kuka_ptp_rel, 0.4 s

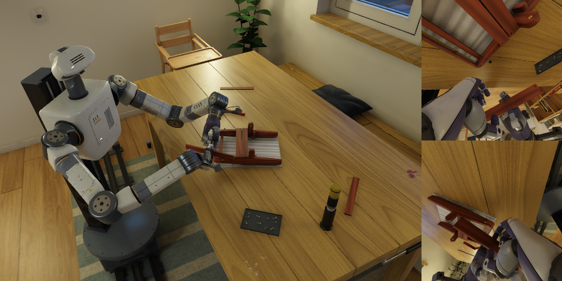R joints 70 31 -64 83 107 -64 139, 612 19 160, 9 100 -1, -7 -1 -100, 11, tips 17 29 106, 17 65 107, 7 45 63, -10 43 56, -22 42 51. L joints 48 17 -18 85 82 -100 133, 591 48 160, 0 -100 0, 8 0 100, 28, tips 16 -17 107, 16 -77 108, 6 -44 74, -10 -40 66, -22 -39 60. Torso joints 559. Base. Camera 946 -935 1037, -26 73 -63, 96 28 -7

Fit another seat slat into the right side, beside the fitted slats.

R: PTP_REL {A1 0.71, A2 0.38, A3 -1.06, A4 0.25, A5 0.78, A6 0.64, A7 -0.04}
R: GRIP(0.0)
L: PTP_REL {A1 0.30, A2 0.75, A3 -0.88, A4 0.12, A5 0.91, A6 0.70, A7 0.23}
L: GRIP(28.7)
SET_torso({t1 20.4})
